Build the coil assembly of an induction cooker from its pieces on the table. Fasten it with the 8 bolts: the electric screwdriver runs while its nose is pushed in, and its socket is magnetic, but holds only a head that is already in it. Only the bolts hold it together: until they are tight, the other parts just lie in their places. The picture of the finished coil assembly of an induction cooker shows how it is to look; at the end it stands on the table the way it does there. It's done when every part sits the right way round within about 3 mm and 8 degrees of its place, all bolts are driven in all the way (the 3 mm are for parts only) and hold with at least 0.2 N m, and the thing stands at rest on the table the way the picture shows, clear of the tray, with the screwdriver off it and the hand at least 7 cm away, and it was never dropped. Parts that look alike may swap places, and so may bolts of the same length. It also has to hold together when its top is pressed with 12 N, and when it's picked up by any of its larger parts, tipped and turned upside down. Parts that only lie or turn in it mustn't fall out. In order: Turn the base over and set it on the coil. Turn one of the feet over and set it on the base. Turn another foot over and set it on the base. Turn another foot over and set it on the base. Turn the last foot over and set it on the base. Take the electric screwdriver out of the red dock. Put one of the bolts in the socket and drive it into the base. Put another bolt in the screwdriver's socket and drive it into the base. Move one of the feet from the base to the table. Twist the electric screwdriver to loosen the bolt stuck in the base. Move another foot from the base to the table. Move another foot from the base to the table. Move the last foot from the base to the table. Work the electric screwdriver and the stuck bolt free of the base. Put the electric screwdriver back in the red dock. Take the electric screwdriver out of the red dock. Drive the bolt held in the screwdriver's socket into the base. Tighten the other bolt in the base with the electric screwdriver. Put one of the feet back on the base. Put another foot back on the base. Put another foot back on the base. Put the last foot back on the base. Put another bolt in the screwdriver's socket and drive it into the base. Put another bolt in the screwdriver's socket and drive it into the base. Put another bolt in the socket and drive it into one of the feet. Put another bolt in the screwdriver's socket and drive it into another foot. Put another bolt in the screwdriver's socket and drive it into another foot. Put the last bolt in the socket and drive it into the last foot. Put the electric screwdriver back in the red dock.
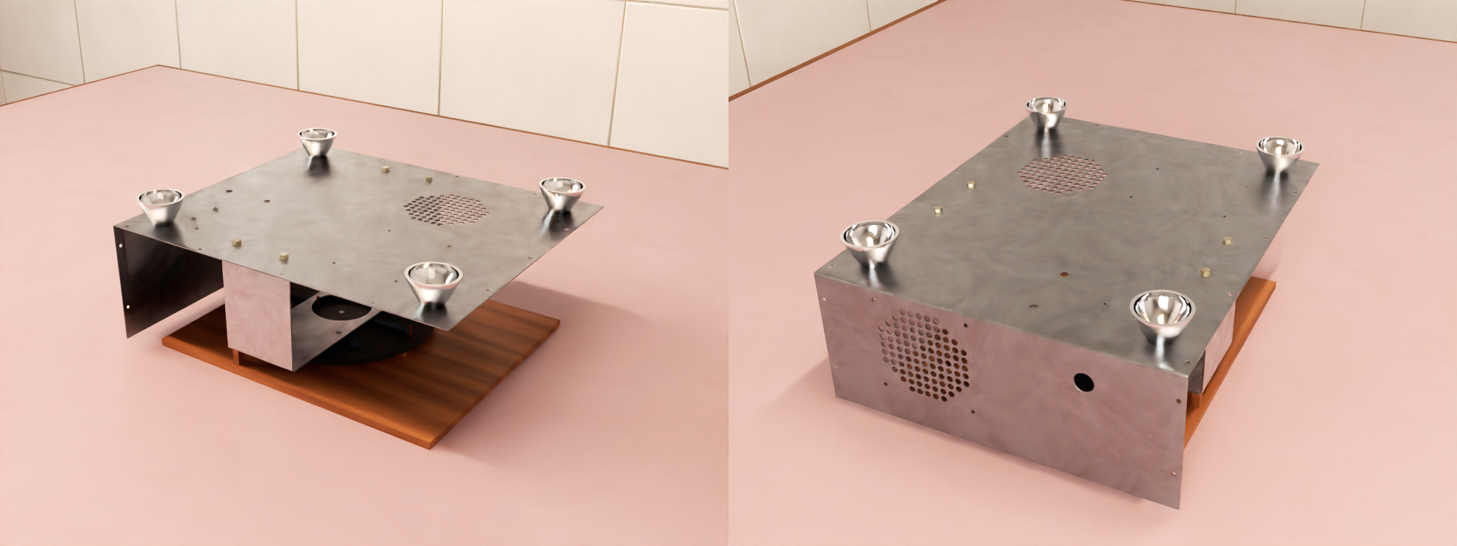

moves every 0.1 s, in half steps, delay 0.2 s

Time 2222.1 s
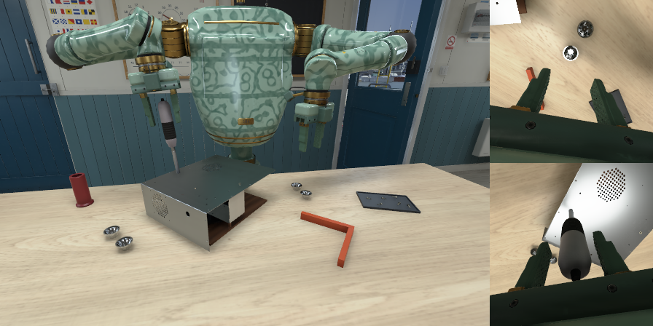C521 R449529400510599500598490514056e376483427 L548551411498600503580500559054e614482439

hold
hold
hold
hold
hold
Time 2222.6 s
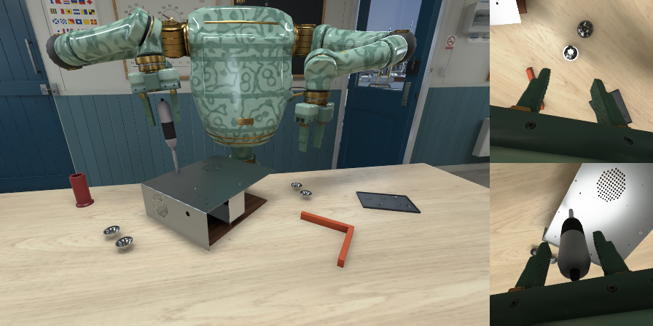C521 R449529400510599500598490514056e376483427 L548551411498600503580500559054e614482439

hold
hold
hold
hold
hold
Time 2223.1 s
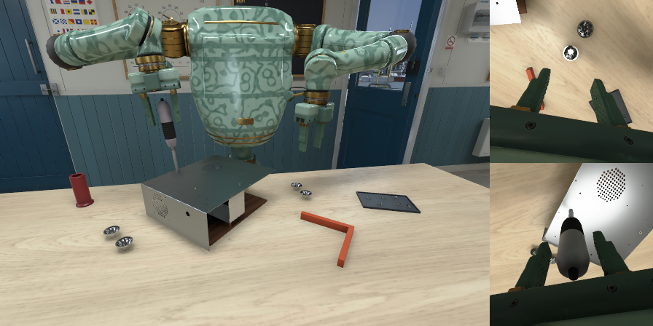C521 R449529400510599500598490514056e376483427 L548551411498600503580500559054e614482439

hold
hold
hold
hold
hold
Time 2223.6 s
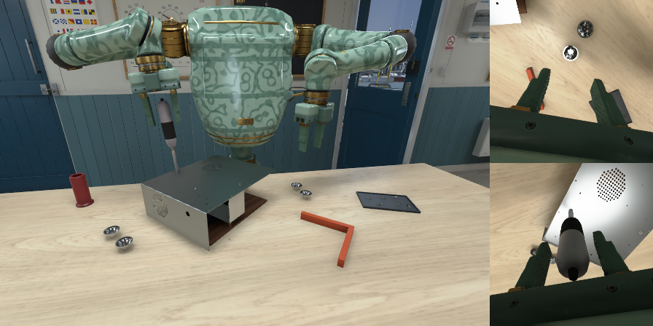C521 R449529400510599500598490514056e376483427 L548551411498600503580500559054e614482439

hold
hold
hold
hold
hold
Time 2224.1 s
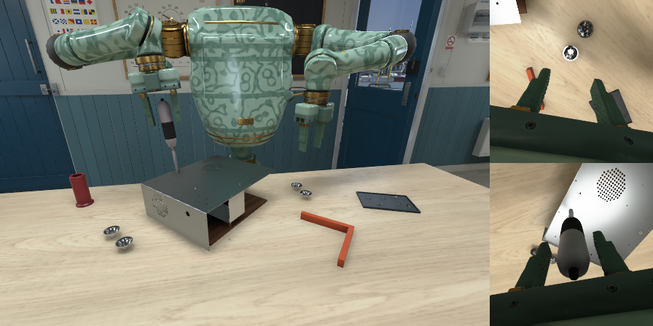C521 R449529400510599500598490514056e376483427 L548551411498600503580500559054e614482439

hold
hold
hold
hold
hold
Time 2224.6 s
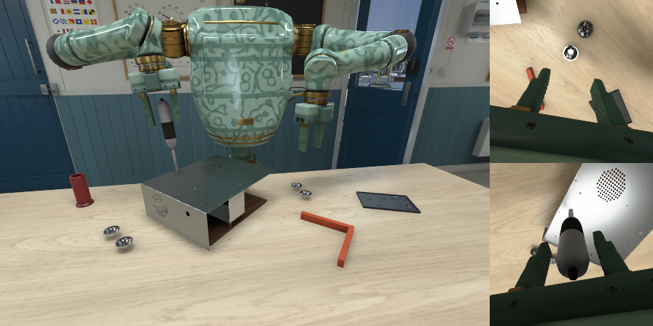C521 R449529400510599500598490514056e376483427 L548551411498600503580500559054e614482439

hold
hold
hold
hold
hold
